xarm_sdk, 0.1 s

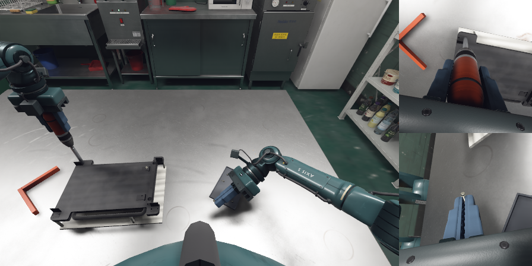R 389 -59 825, -42 77 -49, 85 15 -50, 2. L 531 418 1005, 0 1 -100, 3 -100 -1, 34. Base. Head 0 44. Camera 111 0 1386, 72 0 -69, 0 -100 0
right.set_servo_cartesian([388.6, -59.0, 825.1, -134.2, -45.6, 63.6])
right.set_gripper_position(15)
left.set_servo_cartesian([530.8, 417.8, 1005.2, -179.6, 0.0, 1.6])
left.set_gripper_position(264)
base.move(0.0, 0.0, 0.0)
head.move(0.1, 43.9)

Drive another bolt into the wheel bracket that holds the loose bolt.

right.set_servo_cartesian([373.6, -48.6, 830.0, -147.3, -65.0, 75.9])
right.set_gripper_position(33)
left.set_servo_cartesian([530.7, 418.0, 1004.2, -179.6, 0.0, 1.6])
left.set_gripper_position(187)
base.move(0.0, 0.2, 0.0)
